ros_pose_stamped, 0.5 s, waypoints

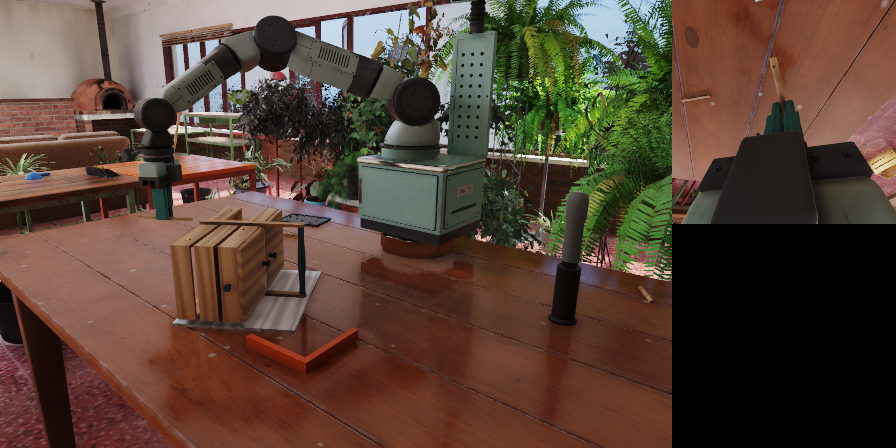R 531 -339 895, 0 0 -100, 85 52 0, 6. Camera 1039 683 1165, -70 -66 -27, -69 73 -1
pose: {position: {x: 0.5314, y: -0.3388, z: 0.8951}, orientation: {x: 0.489, y: 0.872, z: -0.001, w: 0.000}}
gripper: {position: 0.0065}

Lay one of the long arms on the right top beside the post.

pose: {position: {x: 0.5847, y: -0.1703, z: 0.9607}, orientation: {x: 0.253, y: 0.967, z: -0.002, w: 0.001}}
gripper: {position: 0.0002}
